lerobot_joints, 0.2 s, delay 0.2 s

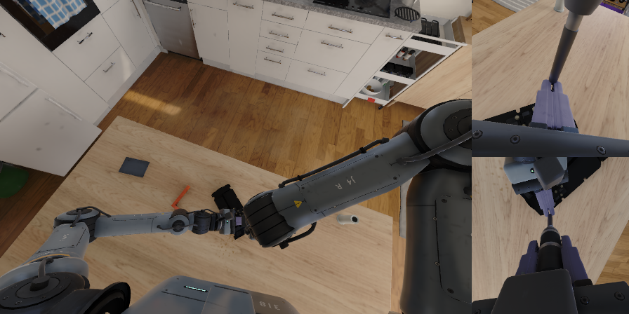R joints 102 9 -110 139 -69 -6 117, 226 -52 272, 1 1 -100, 99 17 1, 30. L joints 16 46 -83 116 -4 -12 -157, 224 -36 116, 18 -85 -50, -98 -21 1, 2. Torso joints 680. Base. Head 10 68. Camera 216 10 868, 37 7 -93, 18 -98 0
{"right_j1.pos": 102.2, "right_j2.pos": 9.2, "right_j3.pos": -110.5, "right_j4.pos": 139.4, "right_j5.pos": -68.6, "right_j6.pos": -6.1, "right_j7.pos": 117.4, "right_grip.pos": 32, "left_j1.pos": 16.1, "left_j2.pos": 46.1, "left_j3.pos": -83.5, "left_j4.pos": 116.5, "left_j5.pos": -4.3, "left_j6.pos": -12.1, "left_j7.pos": -156.9, "left_grip.pos": 2, "t1.pos": 679.5, "forward.pos": 0.0, "left.pos": 0.0, "turn_left.pos": 0.0, "pan.pos": 10.1, "tilt.pos": 67.9}

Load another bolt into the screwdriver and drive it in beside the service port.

{"right_j1.pos": 102.2, "right_j2.pos": 9.1, "right_j3.pos": -110.5, "right_j4.pos": 139.4, "right_j5.pos": -68.6, "right_j6.pos": -6.1, "right_j7.pos": 117.4, "right_grip.pos": 1, "left_j1.pos": 16.1, "left_j2.pos": 46.1, "left_j3.pos": -83.5, "left_j4.pos": 116.4, "left_j5.pos": -4.3, "left_j6.pos": -12.0, "left_j7.pos": -156.9, "left_grip.pos": 18, "t1.pos": 679.7, "forward.pos": 0.1, "left.pos": -0.1, "turn_left.pos": 0.0, "pan.pos": 10.3, "tilt.pos": 67.9}
